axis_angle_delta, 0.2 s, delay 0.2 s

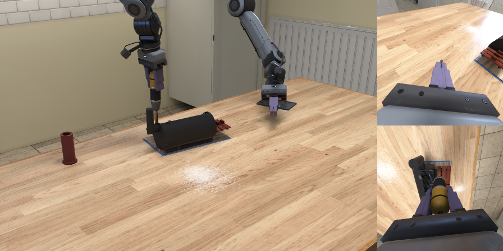R 263 -360 213, 0 12 -99, -100 0 0, 36. L 450 35 73, 58 -67 -46, -78 -63 -7, 2. Base. Camera 1437 -1178 647, -72 59 -38, 64 77 -1

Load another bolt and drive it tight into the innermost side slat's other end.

right position: -0.1 0.0 -0.3; rotation: -0.36 -0.92 -0.13 0.2; gripper: 0.0
left position: 1.9 -2.1 -0.7; rotation: -0.86 0.40 0.32 4.6; gripper: 0.0
base: 0.0 0.0 0.0
